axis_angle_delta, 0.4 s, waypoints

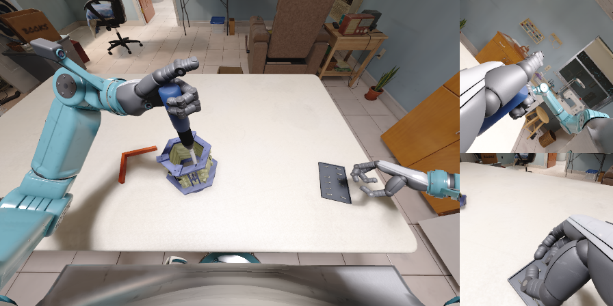R 350 -377 93, -15 62 -77, 97 24 0, 4, tips 18 33 107, 18 61 108, 7 44 74. L 344 67 367, -78 -63 1, -63 78 4, 0, tips 66 -94 79, 21 -45 80, 5 -42 78. Base. Head 0 55. Camera 167 0 525, 57 0 -82, 0 -100 0

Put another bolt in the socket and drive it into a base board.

right position: -0.6 -2.1 -6.1; rotation: -0.97 -0.24 -0.02 25.5; index: 0.0 0.0 0.0; middle: 0.0 0.0 0.0
left position: 0.0 0.0 0.0; rotation: 0.54 -0.84 0.00 0.4; thumb: -0.1 -0.1 0.0; index: 0.0 0.0 -0.4; middle: 0.0 -0.1 -0.5
